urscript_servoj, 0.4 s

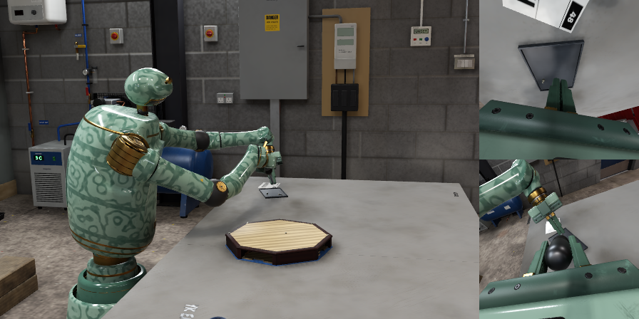R joints 73 -15 -55 67 70 -48 -1, 582 283 912, 26 90 -35, 95 -31 -7, 36. L joints 79 54 -54 54 134 -105 108, 619 433 809, 14 -51 -85, 97 -10 22, 2. Torso joints 184. Base. Camera 417 -1952 1373, 3 98 -19, 100 -3 -2
servoj([1.2662, -0.2549, -0.9546, 1.1626, 1.2160, -0.8461, -0.0108]) # right
rq_move(172) # right
servoj([1.3865, 0.9506, -0.9388, 0.9461, 2.3340, -1.8359, 1.8829]) # left
rq_move(251) # left
set_torso([0.184])
set_base([0.000, 0.000, 0.0000])

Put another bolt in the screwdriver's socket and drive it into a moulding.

servoj([1.2646, -0.2535, -0.9540, 1.1667, 1.2146, -0.8440, -0.0106]) # right
rq_move(195) # right
servoj([1.3813, 0.9662, -0.9405, 1.0008, 2.3372, -1.8253, 1.9178]) # left
rq_move(255) # left
set_base([0.000, 0.000, -0.0004])
